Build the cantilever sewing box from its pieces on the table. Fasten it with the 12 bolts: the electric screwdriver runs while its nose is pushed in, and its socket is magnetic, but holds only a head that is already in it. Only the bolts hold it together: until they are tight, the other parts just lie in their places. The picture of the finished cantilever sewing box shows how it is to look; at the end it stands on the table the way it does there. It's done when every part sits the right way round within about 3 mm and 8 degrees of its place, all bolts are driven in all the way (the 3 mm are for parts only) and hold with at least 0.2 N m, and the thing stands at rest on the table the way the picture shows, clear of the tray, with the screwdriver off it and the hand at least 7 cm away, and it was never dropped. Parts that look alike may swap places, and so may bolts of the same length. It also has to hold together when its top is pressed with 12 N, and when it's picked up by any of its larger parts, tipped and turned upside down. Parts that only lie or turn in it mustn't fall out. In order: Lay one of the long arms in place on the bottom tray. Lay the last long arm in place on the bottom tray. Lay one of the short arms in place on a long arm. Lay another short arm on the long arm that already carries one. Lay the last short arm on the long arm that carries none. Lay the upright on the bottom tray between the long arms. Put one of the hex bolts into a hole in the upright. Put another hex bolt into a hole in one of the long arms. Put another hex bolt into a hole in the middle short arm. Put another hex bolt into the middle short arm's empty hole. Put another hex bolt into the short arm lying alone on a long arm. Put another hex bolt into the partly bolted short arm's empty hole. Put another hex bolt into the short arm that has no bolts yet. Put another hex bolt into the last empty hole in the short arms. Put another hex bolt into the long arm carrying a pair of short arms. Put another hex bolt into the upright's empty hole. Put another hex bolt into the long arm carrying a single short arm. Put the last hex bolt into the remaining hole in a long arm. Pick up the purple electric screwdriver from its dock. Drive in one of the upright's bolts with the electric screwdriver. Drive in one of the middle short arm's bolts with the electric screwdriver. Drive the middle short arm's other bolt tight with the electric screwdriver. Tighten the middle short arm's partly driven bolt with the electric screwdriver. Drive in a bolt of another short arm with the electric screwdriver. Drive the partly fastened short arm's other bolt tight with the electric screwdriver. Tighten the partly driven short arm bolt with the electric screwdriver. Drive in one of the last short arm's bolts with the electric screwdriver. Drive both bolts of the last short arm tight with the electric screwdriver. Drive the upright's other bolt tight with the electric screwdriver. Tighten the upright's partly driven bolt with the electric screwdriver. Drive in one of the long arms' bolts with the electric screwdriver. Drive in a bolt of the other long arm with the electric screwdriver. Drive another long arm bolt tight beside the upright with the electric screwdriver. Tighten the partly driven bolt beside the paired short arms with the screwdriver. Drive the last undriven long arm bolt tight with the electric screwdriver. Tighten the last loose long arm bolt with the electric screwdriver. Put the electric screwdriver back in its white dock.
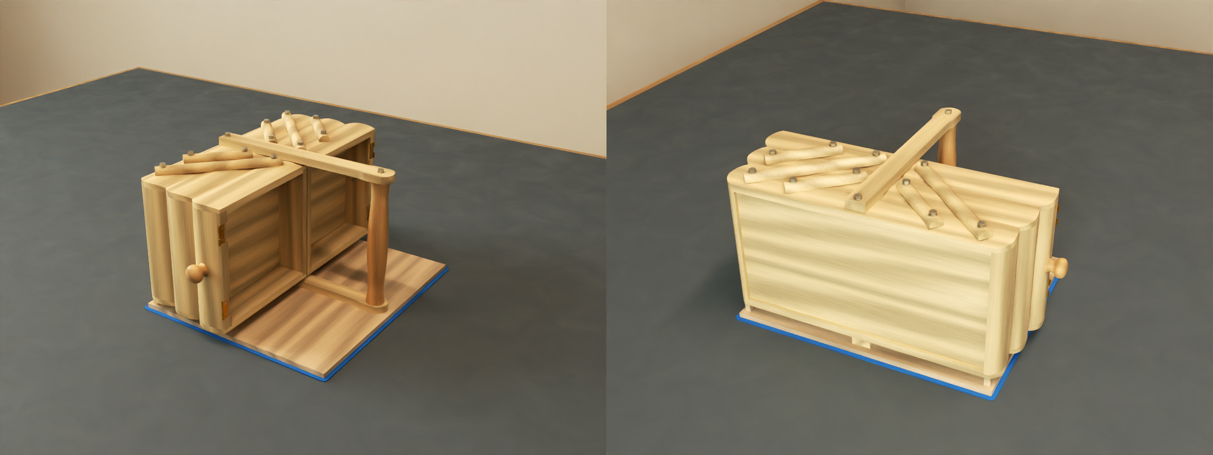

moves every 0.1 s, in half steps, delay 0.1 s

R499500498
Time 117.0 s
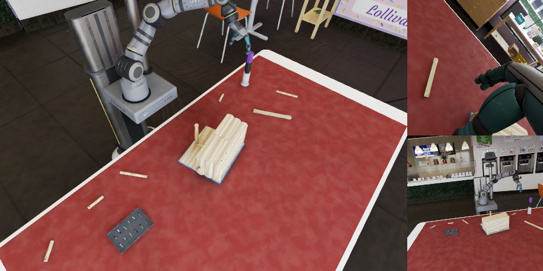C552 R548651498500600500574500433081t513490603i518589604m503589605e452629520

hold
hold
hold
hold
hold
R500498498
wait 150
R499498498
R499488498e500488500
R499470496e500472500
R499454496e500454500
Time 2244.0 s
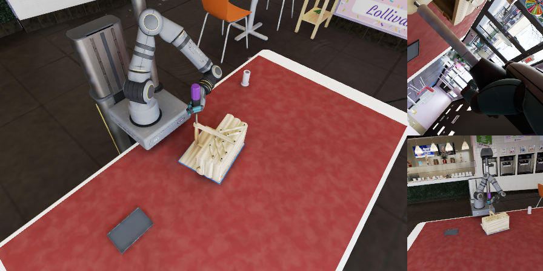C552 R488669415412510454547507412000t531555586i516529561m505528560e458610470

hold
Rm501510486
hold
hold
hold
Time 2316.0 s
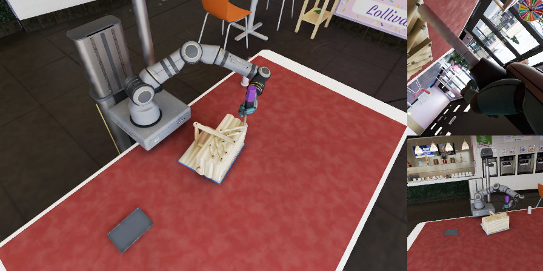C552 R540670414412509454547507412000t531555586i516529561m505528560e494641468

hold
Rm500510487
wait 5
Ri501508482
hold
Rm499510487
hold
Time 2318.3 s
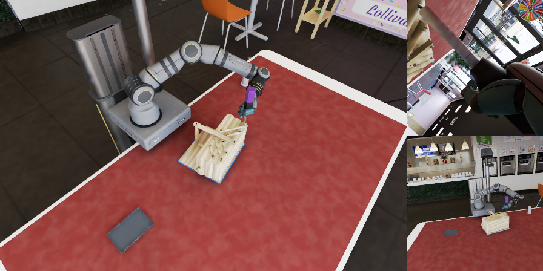C552 R540671414412511454547506412000t531555586i516529561m505528560e494641469

R500504498
Rt497506496
Ri502508483
R500504500
hold
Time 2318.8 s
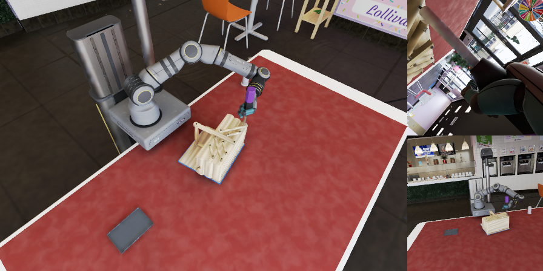C552 R540671414412511454547506412000t530555585i516529561m505528560e494641469

hold
hold
Rm500510487
Rt498506497
hold
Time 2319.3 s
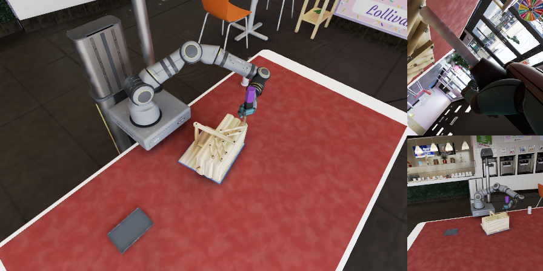C552 R540671414412510454547506412000t530555585i516529561m505528560e494641469

hold
hold
hold
hold
hold
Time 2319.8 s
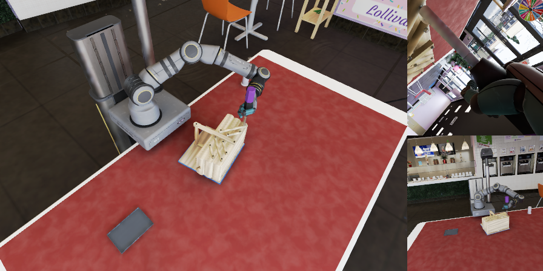C552 R540671414412510454547506412000t530555586i516529561m505528560e494641469

hold
Rm500510488
hold
hold
hold
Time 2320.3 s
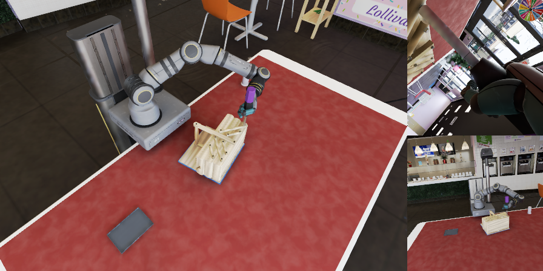C552 R540671414412510454547506412000t530555586i516529561m505528560e494641469

hold
hold
hold
Rt498507496
hold
hold
Rm500510487
hold
hold
Rt498507495
hold
hold
hold
Rt498506496i502508482
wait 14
Rt498505497
hold
hold
hold
Rt497505497
hold
hold
hold
Rm500509486
hold
hold
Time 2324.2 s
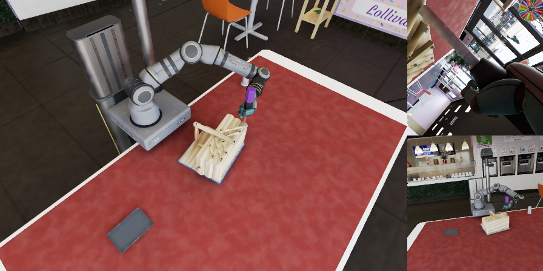C552 R540671414412510454547506412000t530555585i516529561m505528560e494641469

hold
hold
hold
Rm500510487
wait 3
Rt498506497
hold
hold
R500502498
R502498499
R502496499
R502496499
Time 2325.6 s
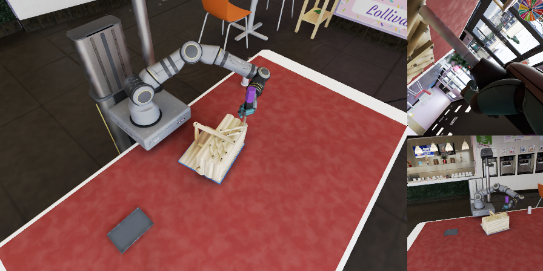C552 R540671414412510454547506412000t531555586i516529561m504528560e494641469

R500496498
R500494498t498506496
hold
R500490500
R499484498
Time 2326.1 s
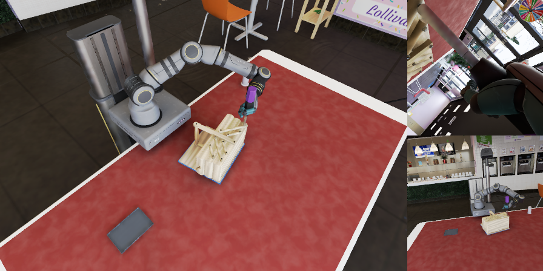C552 R541671414412509454547507412000t531555586i516529561m505528560e494641468

R497474495
R491476477
R480484454
R466494426
R455496403
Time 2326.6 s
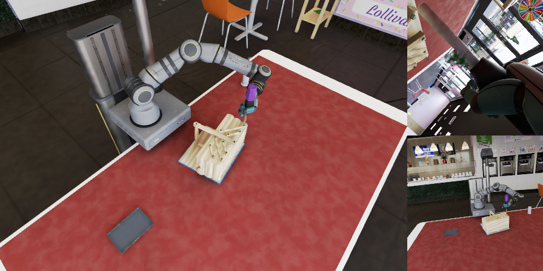C552 R539667411412509454547507412000t531555586i516529561m505528560e493638468

R448498391
R445500386
R450500391
R455498403i501508483e498484481
R464498419m500510488
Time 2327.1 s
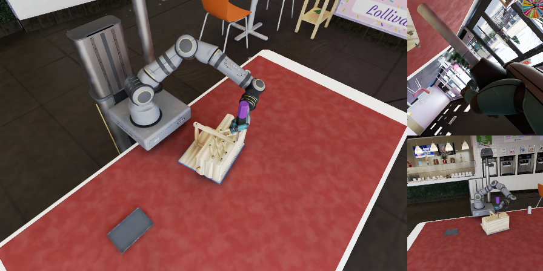C552 R529667388411509454546507412000t531555586i516529561m505528560e491631463

R471498440
R481498460
R489498479t498506496
hold
hold
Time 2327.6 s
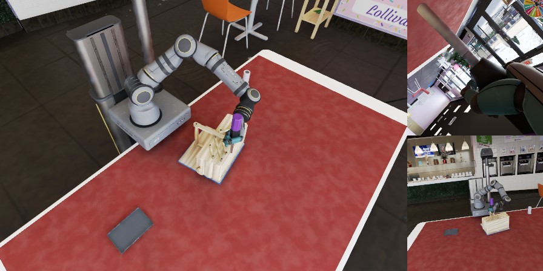C552 R523667375412509454546507412000t531555585i516529561m505528560e491630460

Ri502508483
hold
R499498498500500498500
hold
Rm500510487
R498498500
hold
hold
hold
R499498498
hold
Rt497506497
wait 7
Rt498507496
hold
hold
hold
hold
hold
hold
Rm501509486
hold
hold
hold
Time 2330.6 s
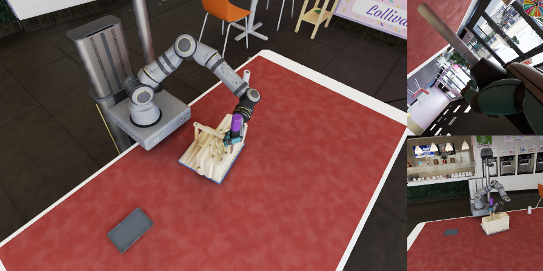C552 R523667375412509454547507412000t531555586i516529561m505528560e491629460

hold
Rm500510487
Ri501508483
hold
hold
Rm499510487
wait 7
Rt497506495
Rm501510487
hold
Ri502508483
Rt498505497
hold
hold
hold
Rt498505498m500510487
hold
hold
hold
hold
hold
hold
R495498497m499510487
R484498490
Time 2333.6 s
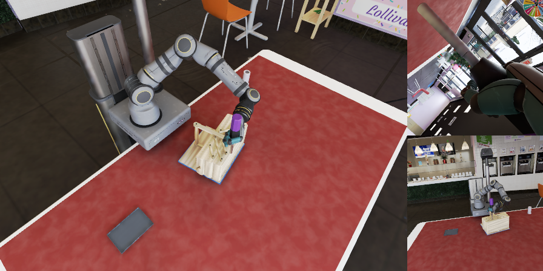C552 R523667375412509454547507412000t530555586i516529561m505528560e491629460

R471498483
R462498479498500500500
R460500478
R467502482
R477504486
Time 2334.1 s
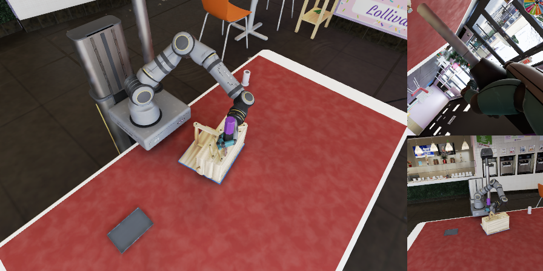C552 R516667372412508454547506412000t530555586i516529561m504528560e489627461

R488504491m500510487
R495504495
R499504498
R499504498m501510488
R499504498
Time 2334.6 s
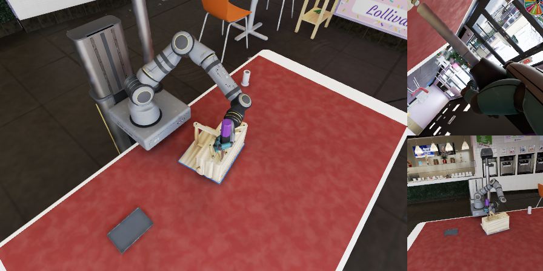C552 R514668370412508454547506412000t530555586i516529561m504528560e489627461

R499504498
hold
R498502500
hold
R497500497
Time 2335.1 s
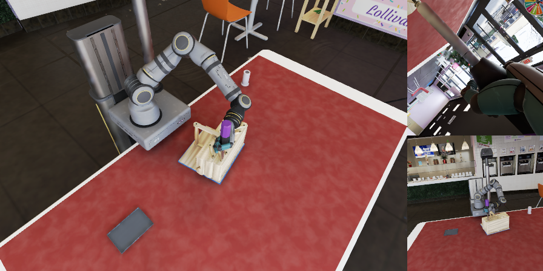C552 R514669370412508454547506412000t530555586i516529561m505528560e489627461

hold
hold
Rm500510487
hold
hold
Rt498505496
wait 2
Rm499509487
hold
Rt499505498
R500500500
R500502500
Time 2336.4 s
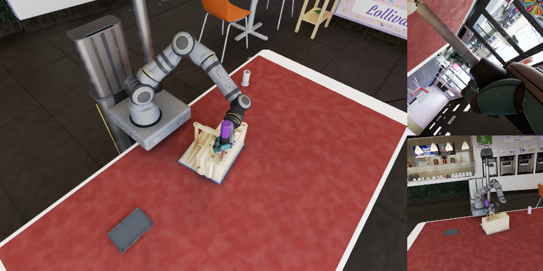C552 R514669370412508454547506412000t531555585i516529561m504528560e489627461

hold
hold
Rt498506496m501510487
hold
hold
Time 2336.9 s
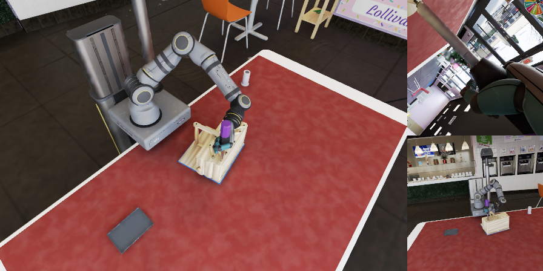C552 R514669370412509454547506412000t531554586i516529561m504528560e489627461

hold
hold
hold
hold
hold
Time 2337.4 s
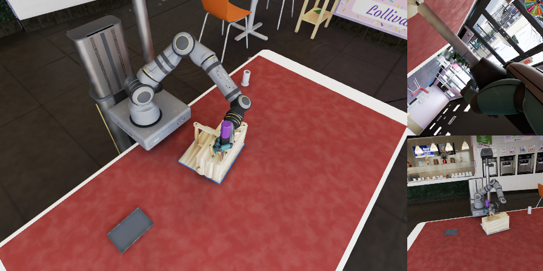C552 R514670370412508454547506412000t531555585i516529561m505528560e489628461

hold
hold
Rt497506497
hold
Rm499509487
